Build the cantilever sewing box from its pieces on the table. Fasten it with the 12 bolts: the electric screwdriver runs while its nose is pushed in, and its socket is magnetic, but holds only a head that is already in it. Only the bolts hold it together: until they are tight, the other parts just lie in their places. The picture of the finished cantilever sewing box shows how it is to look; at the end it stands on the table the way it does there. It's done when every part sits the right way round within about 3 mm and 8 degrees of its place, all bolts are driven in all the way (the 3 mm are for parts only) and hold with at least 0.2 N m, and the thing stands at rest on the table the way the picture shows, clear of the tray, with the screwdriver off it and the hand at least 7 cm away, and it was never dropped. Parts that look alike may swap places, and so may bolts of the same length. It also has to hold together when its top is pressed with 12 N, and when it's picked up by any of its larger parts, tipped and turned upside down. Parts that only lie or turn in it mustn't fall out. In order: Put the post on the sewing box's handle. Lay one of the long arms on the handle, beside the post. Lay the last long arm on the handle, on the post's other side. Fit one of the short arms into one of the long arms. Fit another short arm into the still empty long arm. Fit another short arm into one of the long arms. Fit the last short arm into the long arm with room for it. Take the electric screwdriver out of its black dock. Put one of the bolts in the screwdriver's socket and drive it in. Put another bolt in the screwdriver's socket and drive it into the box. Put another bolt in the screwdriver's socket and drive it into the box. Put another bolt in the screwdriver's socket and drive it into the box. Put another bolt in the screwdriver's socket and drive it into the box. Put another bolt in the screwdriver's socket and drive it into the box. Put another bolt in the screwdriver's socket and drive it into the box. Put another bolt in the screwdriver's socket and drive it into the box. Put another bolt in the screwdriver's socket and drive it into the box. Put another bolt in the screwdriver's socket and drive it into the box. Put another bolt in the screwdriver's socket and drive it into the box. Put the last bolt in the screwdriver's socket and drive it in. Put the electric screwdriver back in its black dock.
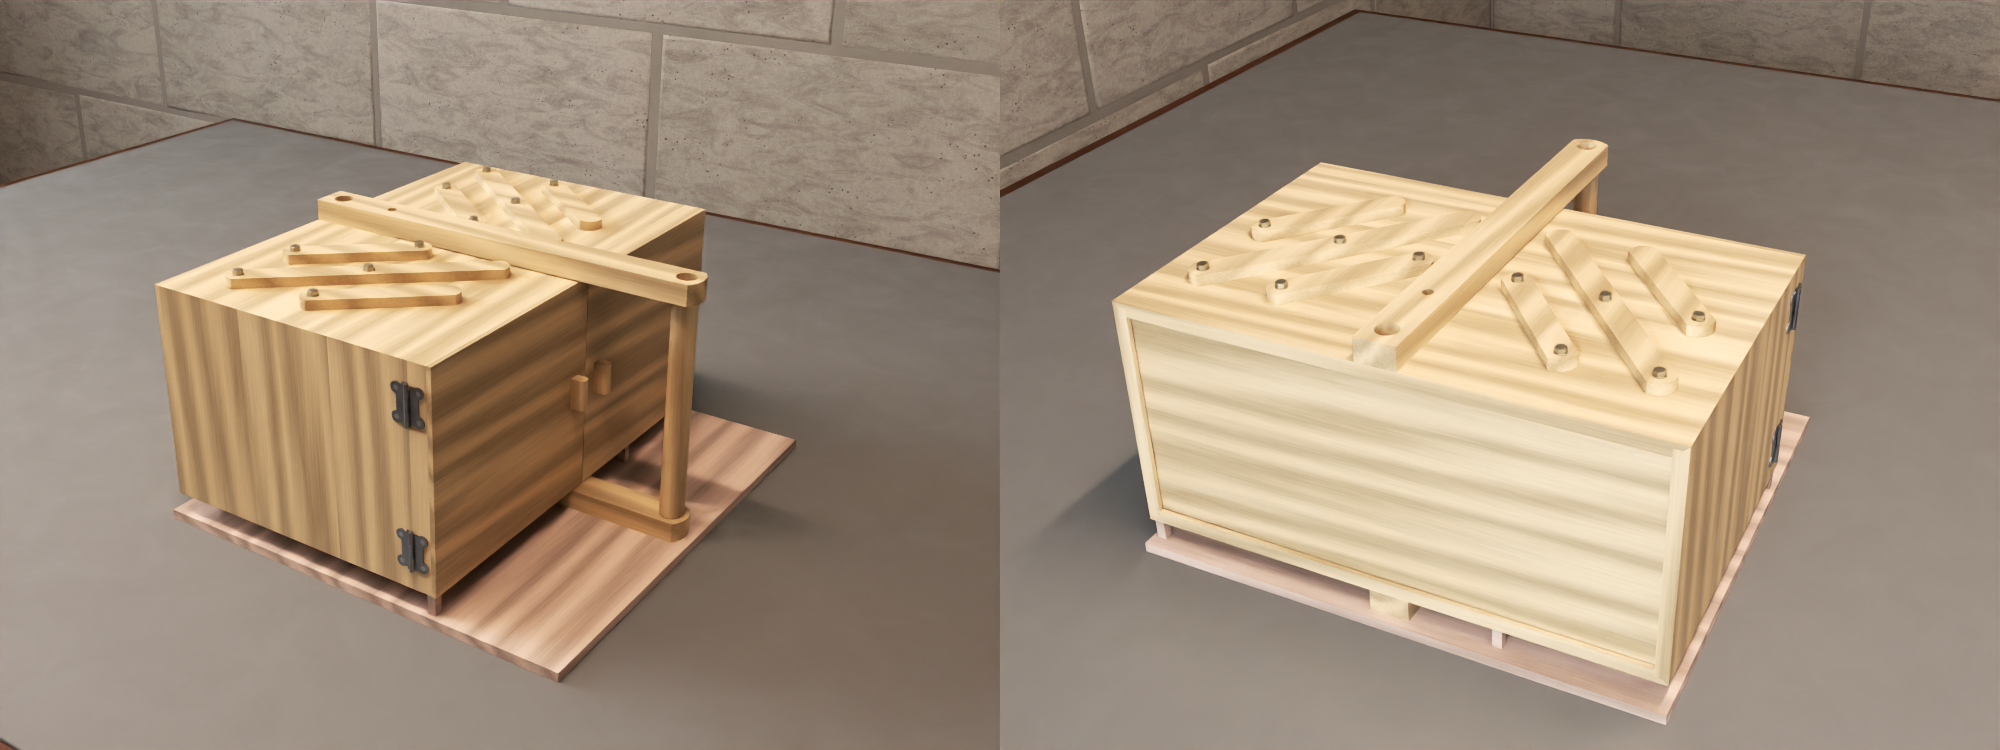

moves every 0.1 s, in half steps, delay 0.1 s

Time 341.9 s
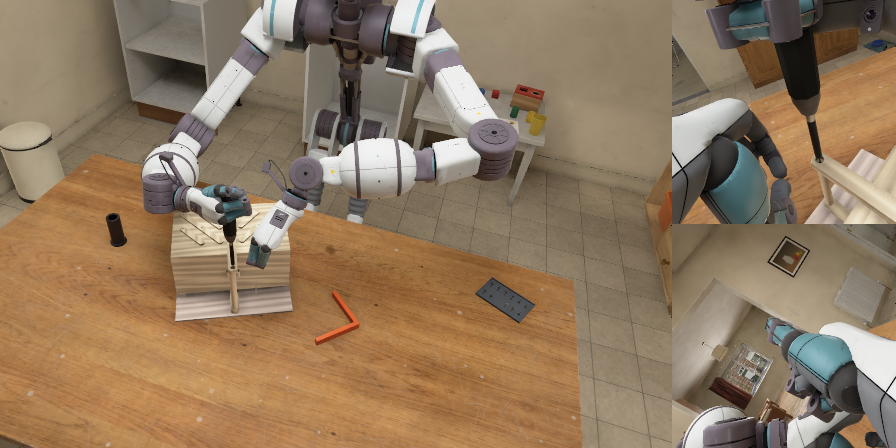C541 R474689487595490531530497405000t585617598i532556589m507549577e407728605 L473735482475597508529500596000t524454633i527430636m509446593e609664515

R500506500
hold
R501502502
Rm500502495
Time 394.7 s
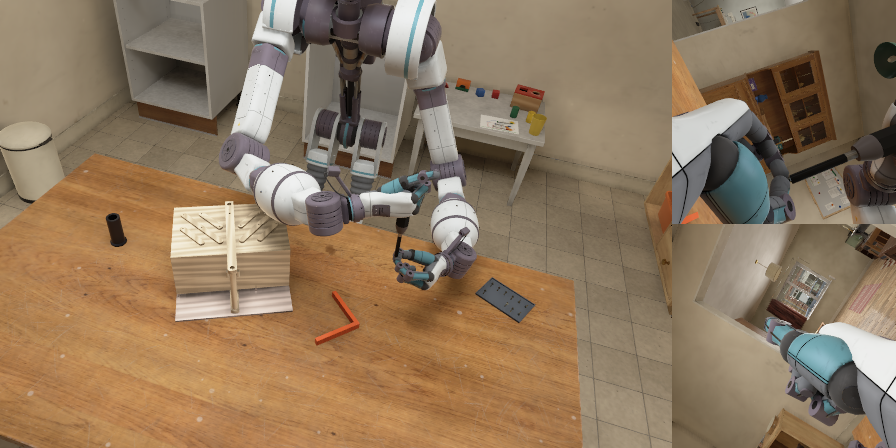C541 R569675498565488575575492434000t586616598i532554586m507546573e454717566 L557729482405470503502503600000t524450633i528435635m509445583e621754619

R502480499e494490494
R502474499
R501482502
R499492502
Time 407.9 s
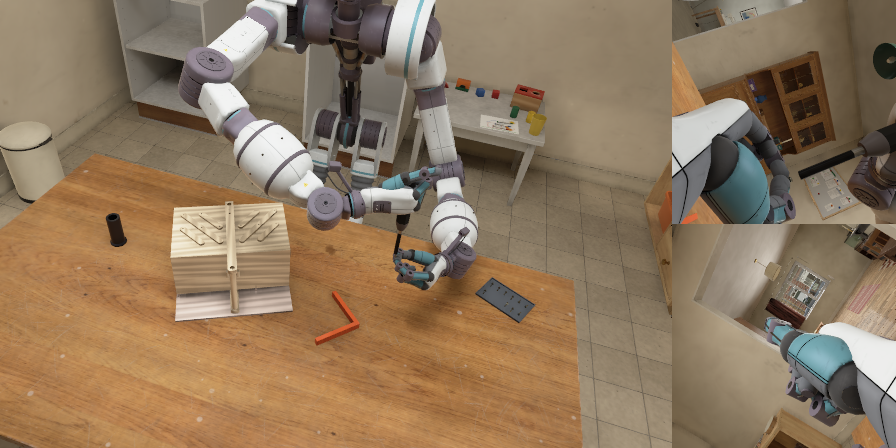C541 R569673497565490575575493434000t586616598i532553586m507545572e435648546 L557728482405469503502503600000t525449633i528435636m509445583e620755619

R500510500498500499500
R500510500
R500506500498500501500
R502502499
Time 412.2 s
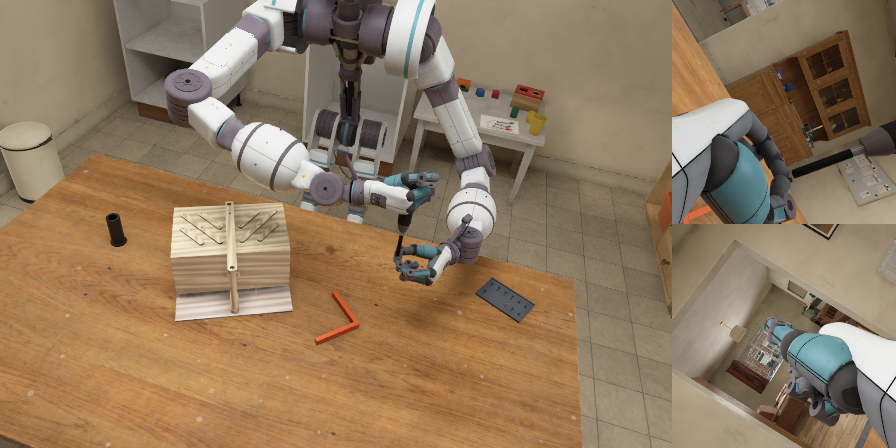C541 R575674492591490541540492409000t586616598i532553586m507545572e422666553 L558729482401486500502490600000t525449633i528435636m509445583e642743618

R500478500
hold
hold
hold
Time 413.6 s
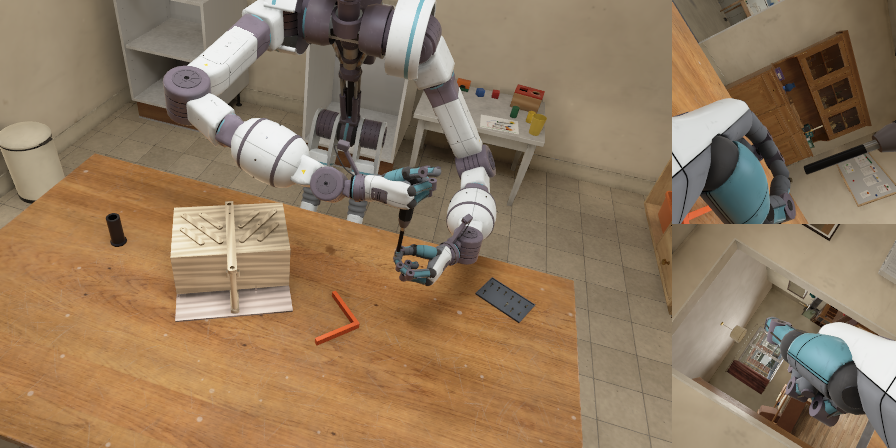C541 R575671492590490541541492409000t586616598i532553586m507545572e422664553 L558729482401486501502491600000t525449633i528435636m509445583e642743618

R488502510499470502500 L498502499488500516500
R486506510501468502500 L497504497486500521500
R486504510501468502500 L497504497486500521500
R486504509499468502500 L498500499490500516500
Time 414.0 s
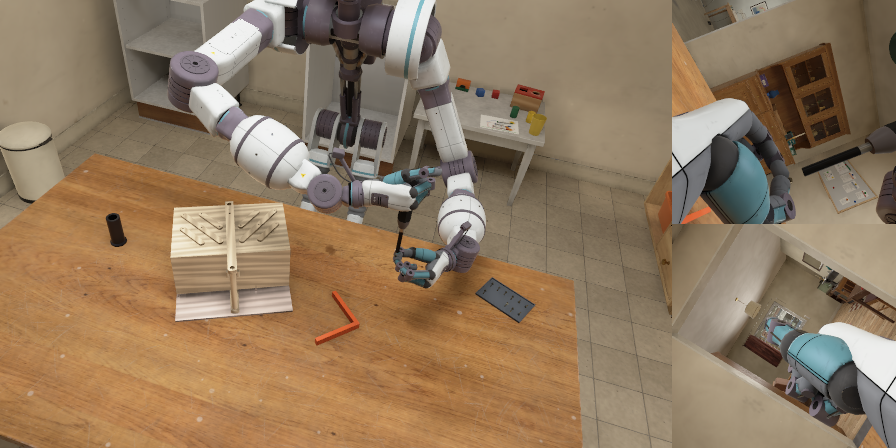C541 R573672495581490558558492419000t586616598i532553586m507545572e426653550 L558729482403475502502499600000t525449633i528435636m509445583e629751619

R486504509499468502500 L500500500495500510500
R488506508499468502500 L500498500
R491502505499478502500
hold
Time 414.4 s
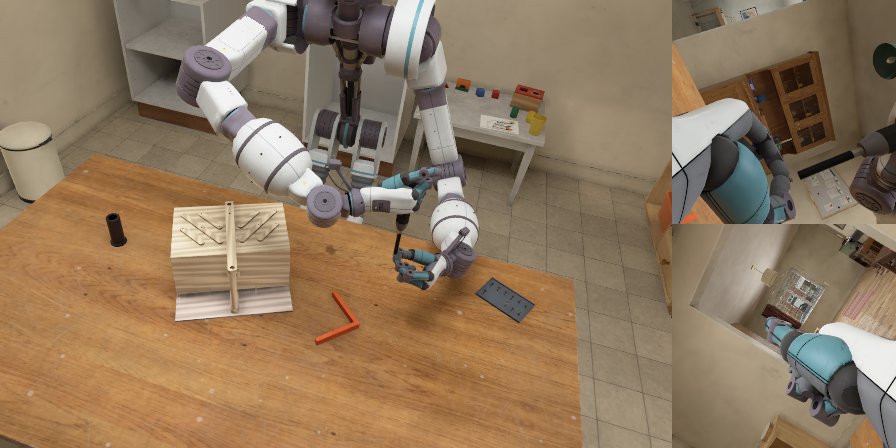C541 R569673497566490574574493433000t586616598i532553586m507545571e434647546 L557728482405469503502503600000t525449633i528435636m509445583e621755619

hold
hold
hold
hold
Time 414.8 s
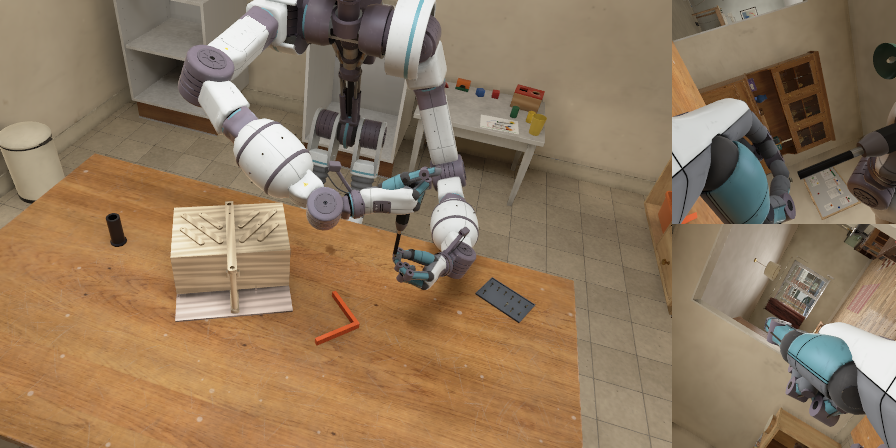C541 R569673497565490575575493434000t586616598i532553586m507545571e436646546 L557728482405469503502503600000t525449633i528435636m509445583e621755619

hold
hold
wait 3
R502502501
R506508505
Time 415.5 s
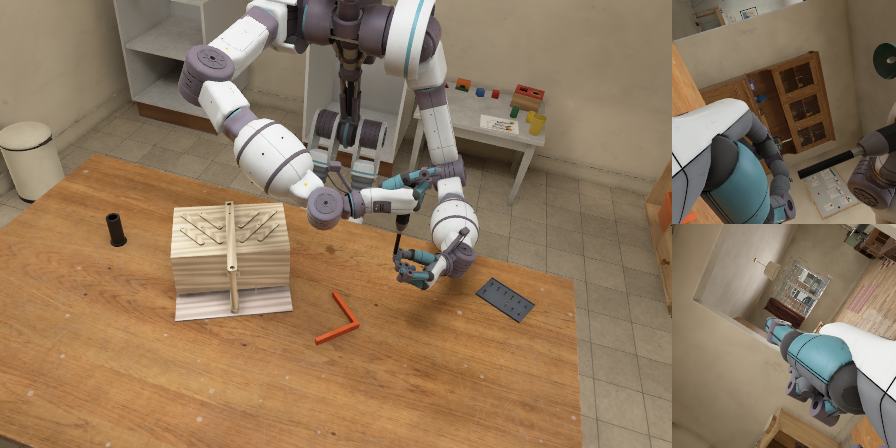C541 R569673497565490575575493434000t586616598i532553586m507545571e436646546 L557728482405469503502503600000t525449633i528435636m509445583e621755619

R507512504
R505510503500500500500
R501506502
R499504502
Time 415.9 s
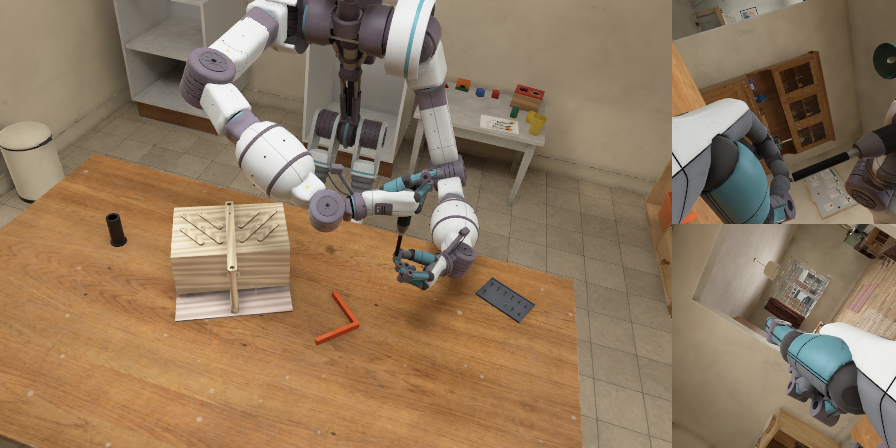C541 R570675498565490575575493434000t586616598i532553586m507545571e437648545 L557728482405469503502503600000t525449633i528435636m509445583e621755619

R501502502498500501500
R503500503
R506500505
R507500504
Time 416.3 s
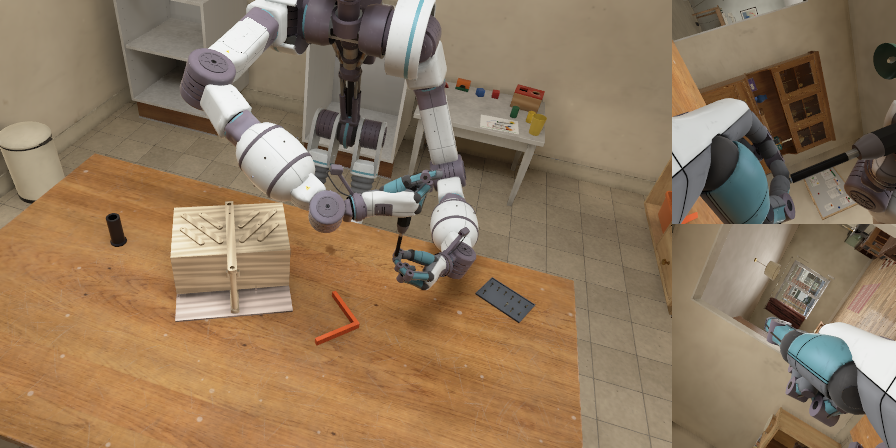C541 R570675498565490575575493434000t586616598i532553586m507545571e437648545 L557729482405469503502503600000t524449633i528435636m509445583e621755619

R506500505
R503498503
hold
hold
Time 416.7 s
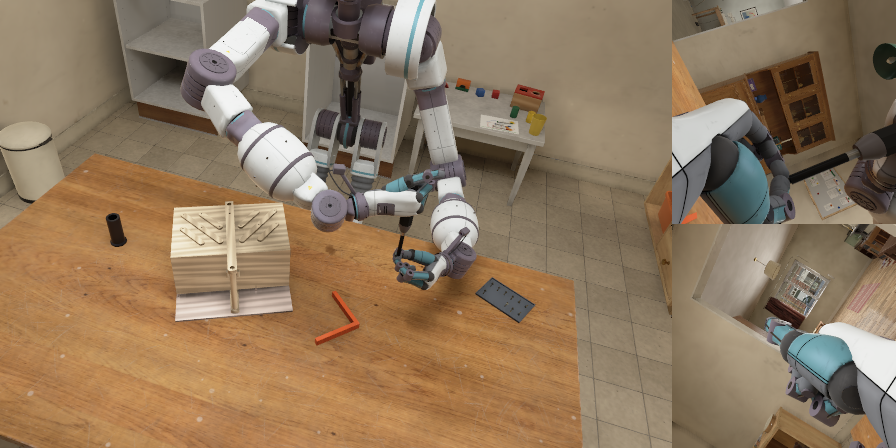C541 R571675499565490575575493434000t586616598i532553586m507545571e437648545 L557728482405469503502503600000t524449633i528435636m509445583e621755619

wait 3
R500498500
R498496499
R495496497
R491496497
R491500497
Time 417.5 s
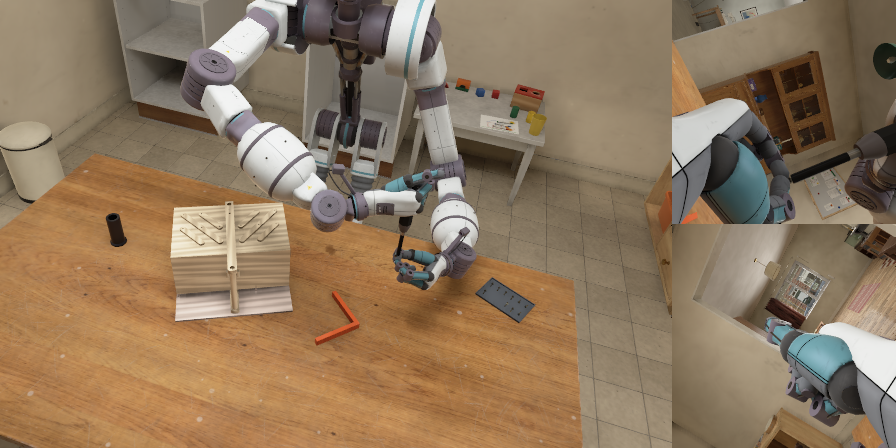C541 R571675499565490575575493434000t586616598i532553586m507545571e437648545 L557728482405469503502503600000t524449633i528435636m509445583e621755619

R495504497
hold
R502502501
R502500501
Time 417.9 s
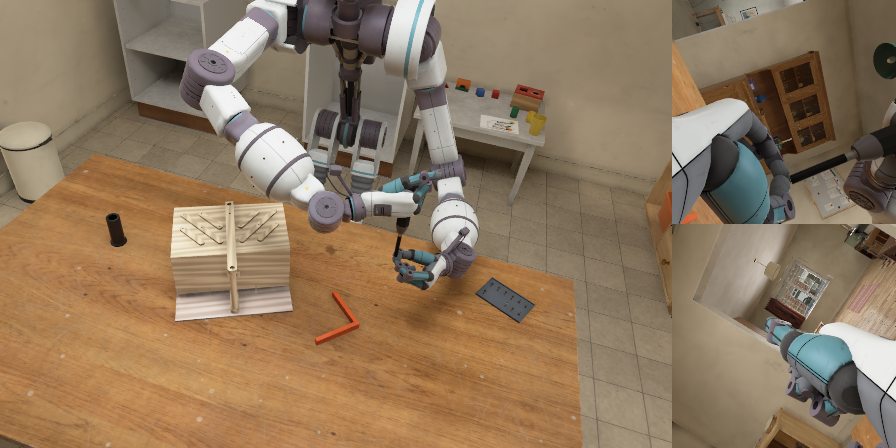C541 R569675498565490575575493434000t586616598i532553586m507545571e436649545 L557729482405469503502503600000t524449633i528435636m509445583e621755619

R505500503
R506500505
R506500505
R506500505
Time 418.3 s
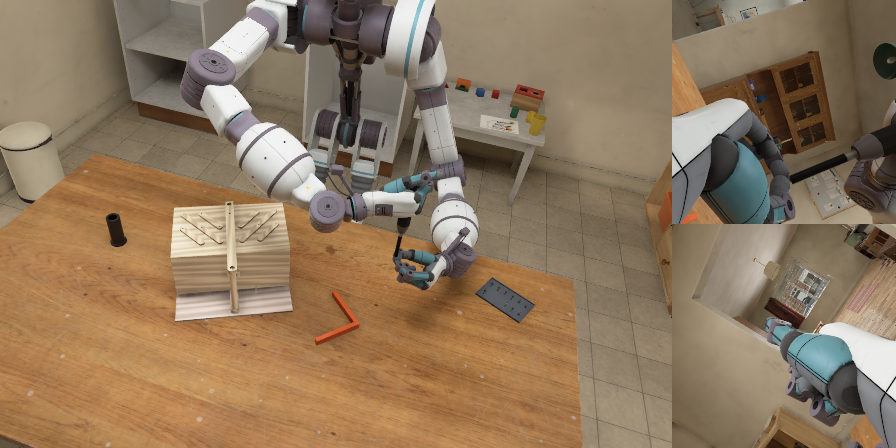C541 R570676498565490575575493434000t586616598i532553586m507545571e437648545 L557729482405469503502503600000t524449633i528435636m509445583e621755619

hold
hold
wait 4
R498500499
R495500497
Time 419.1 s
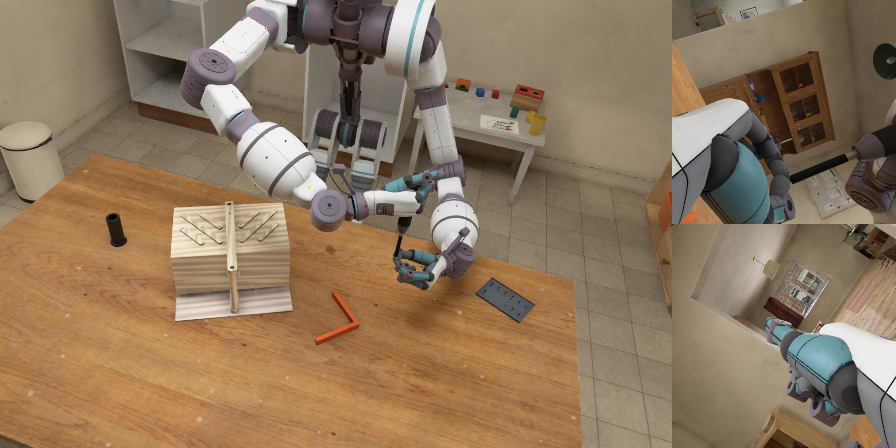C541 R571676499565491575575493434000t586616598i532553586m507545571e437648545 L557729482405469503502503600000t524449633i528435636m509445583e621755619

R494498495
R495494497
R498490499
R500484500
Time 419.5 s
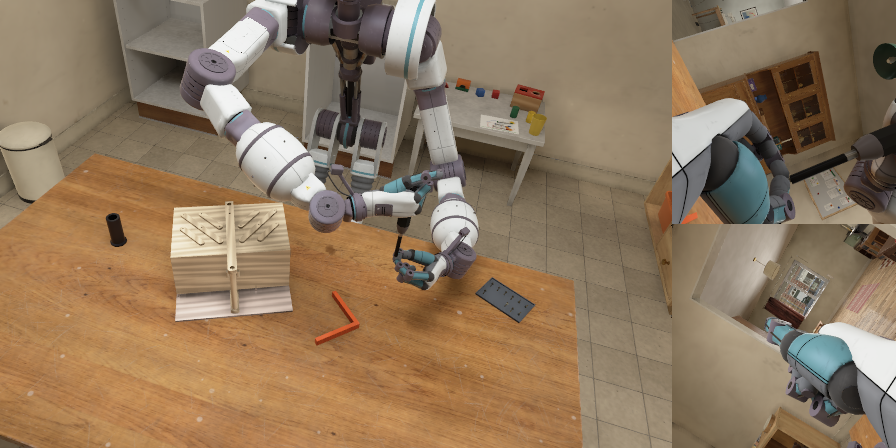C541 R570675498565490575575493434000t586616598i532553585m507545571e437648545 L557728482405469503502503600000t524449633i528435636m509445583e621755619

R501478502i501501496
R500476500
R500482500
hold
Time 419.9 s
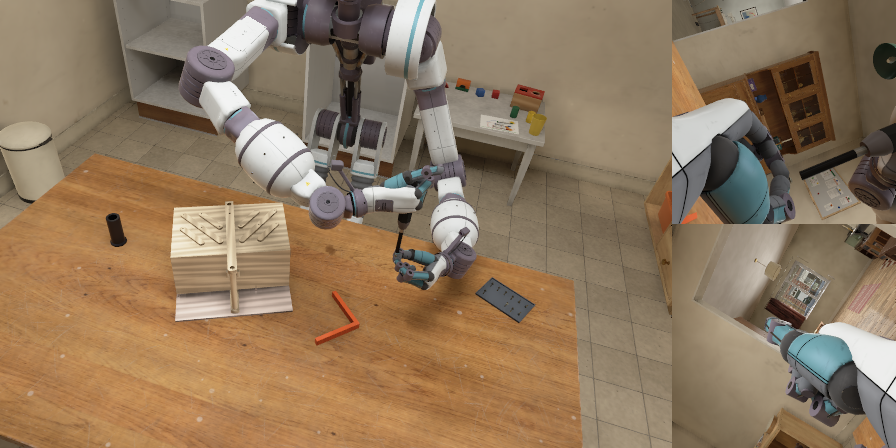C541 R570672498565490575575493434000t586616598i532553585m507545571e436646546 L557728482405469503502503600000t524449633i528435636m509445583e621755619

hold
hold
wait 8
L502504501499500498500
L505510503499500496500
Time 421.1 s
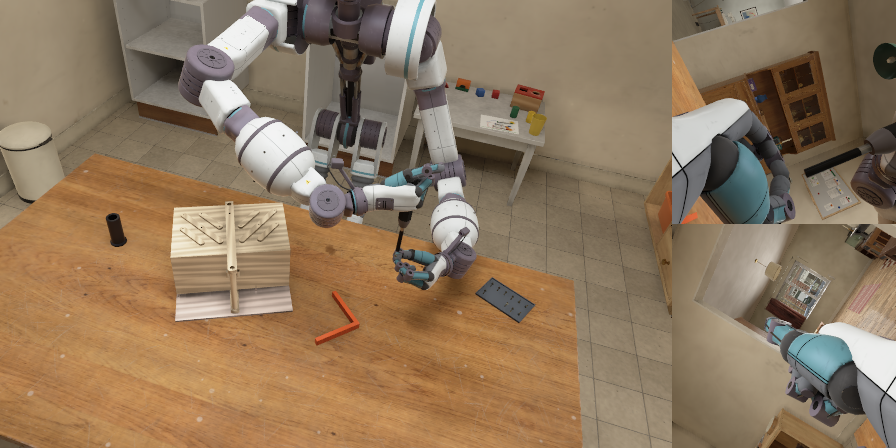C541 R570671498565490575575493434000t586616598i532553585m507545571e436646546 L557728482405469503502503600000t524449633i528435636m509445583e621755619

L514516504500500492500
L526522509498502486500
L543526512497502476500
L557528514497502470500
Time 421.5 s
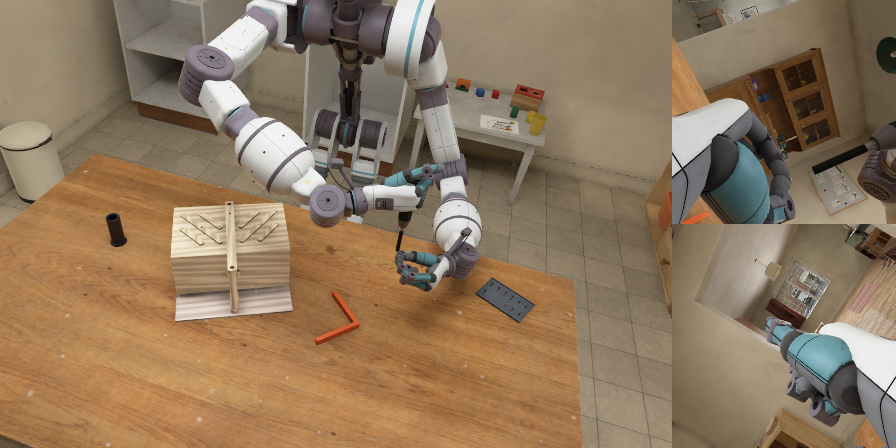C541 R570671498565490575575493434000t586616598i532553585m507545571e436646546 L560732483403475504503503600000t524449633i528435636m509445583e624753620

L565530516495502464500
L570530516495502462500
L570530516494502460500e583446510
L568532517494502460500
